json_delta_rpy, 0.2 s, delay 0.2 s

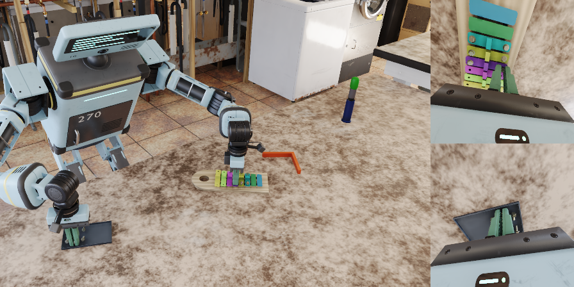R 545 -310 16, 0 0 -100, -46 -89 0, 4. L 625 266 38, 0 0 -100, 75 -66 0, 7. Base. Camera 1482 -535 915, -66 54 -53, 62 78 3

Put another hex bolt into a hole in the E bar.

{"right": {"grip": 0.00}, "left": {"grip": 0.00}}
